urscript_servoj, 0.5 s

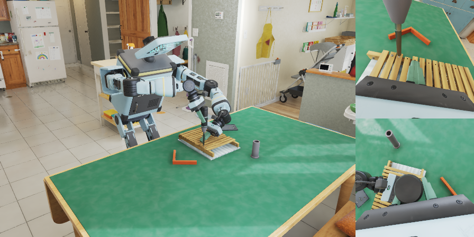R joints 124 13 -93 72 -101 65 -143, 677 -4 217, 45 22 -86, 43 -90 -1, 36. L joints 103 19 -98 50 -29 56 -92, 631 24 60, -4 -85 -53, -100 5 0, 0. Torso joints 389. Base. Camera 1716 -1017 804, -73 57 -37, 62 78 0
servoj([2.1691, 0.2225, -1.6243, 1.2481, -1.7639, 1.1354, -2.4981]) # right
rq_move(170) # right
servoj([1.8005, 0.3271, -1.7079, 0.8663, -0.5065, 0.9712, -1.6050]) # left
rq_move(255) # left
set_torso([0.389])
set_base([0.000, 0.000, 0.0000])

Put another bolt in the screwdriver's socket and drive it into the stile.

servoj([2.1691, 0.2299, -1.6259, 1.2664, -1.7699, 1.1332, -2.4852]) # right
rq_move(194) # right
servoj([1.8002, 0.3266, -1.7092, 0.8664, -0.5079, 0.9699, -1.6045]) # left
set_base([0.000, 0.000, 0.0003])
